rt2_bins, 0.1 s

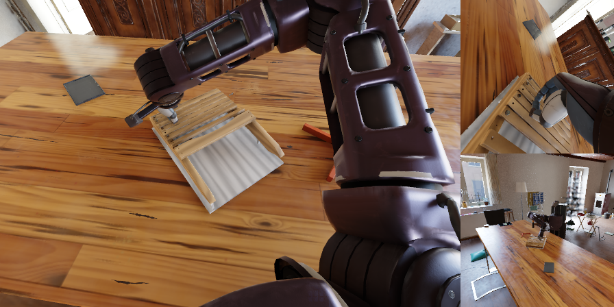R 522 -51 76, 4 -20 -98, 98 22 0, 0, tips 16 34 90, 16 45 91, 5 37 57, -8 35 51, -17 34 46. Base. Head -24 53. Camera 119 -32 432, 55 -24 -80, -41 -91 0

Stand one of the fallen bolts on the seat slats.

0 128 128 127 128 128 128 255 128 128 128 128 128 128 128 128 128 128 128 128 128 128 128 128 128 128 128 128
